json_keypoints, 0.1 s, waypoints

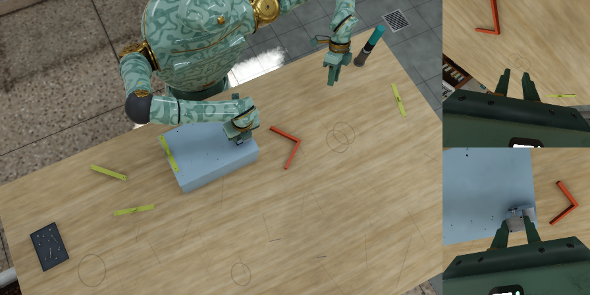R 490 -25 190, 1 0 -100, -1 100 0, 32. L 449 363 216, 46 -16 -88, -37 86 -35, 26. Base. Camera 862 -271 1384, -29 13 -95, 43 90 0
{"right": {"points": [489.2, -25.1, 310.0, 490.2, -51.1, 190.0, 489.6, 0.8, 190.0]}, "left": {"points": [394.5, 382.0, 321.3, 440.7, 382.8, 208.2, 458.0, 343.2, 224.4]}, "base": [0.0, 0.0, 0.000]}

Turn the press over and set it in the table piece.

{"right": {"points": [488.9, -25.5, 308.5, 489.3, -34.7, 188.5, 489.1, -14.7, 188.6]}, "left": {"points": [393.9, 381.9, 321.5, 440.5, 382.4, 208.5, 457.7, 342.8, 224.9]}, "base": [0.0, -0.3, 0.000]}
